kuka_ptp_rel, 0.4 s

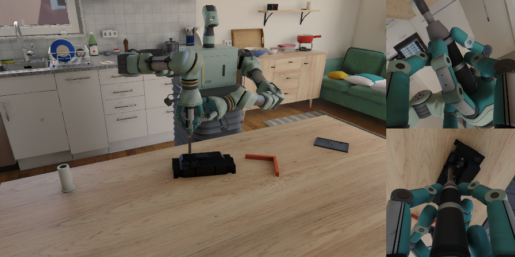R joints 109 51 -98 90 -119 119 18, 520 -333 214, 0 0 -100, -94 33 0, 23, tips 0 -21 145, 18 9 145, -16 8 144. L joints 69 -5 -67 76 -97 32 54, 512 -329 249, 8 -99 -14, 100 8 -1, 42, tips 0 31 147, 24 -15 146, -24 -15 146. Torso joints 276. Base. Camera 1375 -708 625, -83 38 -41, 42 91 -1

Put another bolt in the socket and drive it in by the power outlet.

R: GRIP(8.5)
L: PTP_REL {A1 -0.02, A2 -0.05, A3 0.02, A4 -0.08, A5 0.03, A6 0.01, A7 -0.09}
L: GRIP(29.1)
L: SET_thumb({thumb_x 0.0, thumb_y -7.5, thumb_z -0.9})
L: SET_index({index_x -9.8, index_y 5.0, index_z -1.3})
L: SET_middle({middle_x 9.9, middle_y 5.3, middle_z -1.7})
